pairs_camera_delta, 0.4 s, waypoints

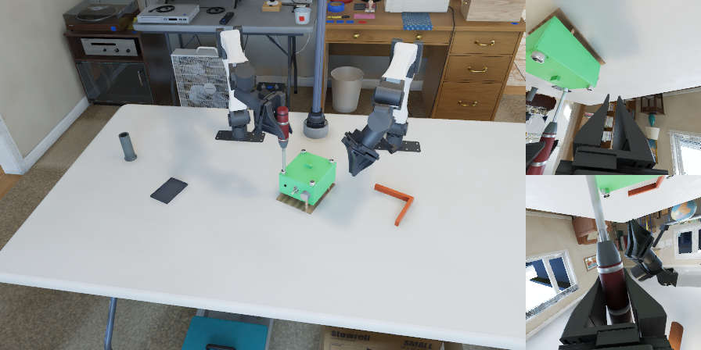R 68 -124 1273, 75 56 -35, 65 -51 57, 33. L 272 -10 1274, -57 75 34, 33 59 -74, 14. Camera 979, -5 -77 -64

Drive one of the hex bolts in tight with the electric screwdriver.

R: rotation rx=+0.0 ry=-0.1 rz=+0.1 grip=-10
